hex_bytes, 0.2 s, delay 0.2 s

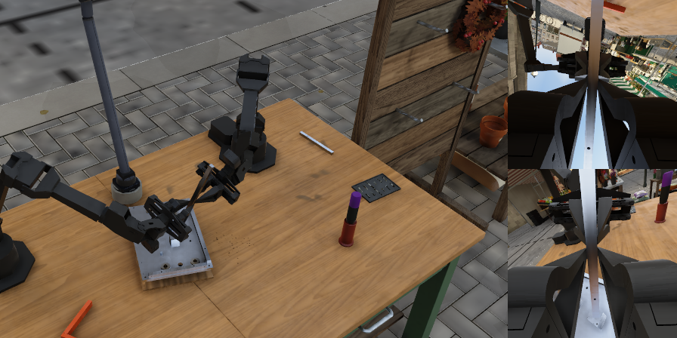R -101 1223 1338, 56 23 79, 75 27 -61, 13. L -82 1205 1353, -64 1 -77, 74 27 -61, 11. Camera 2194, 4 63 78, 100 -7 0

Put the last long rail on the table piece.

800800800800800800FD37FB800803800800800853
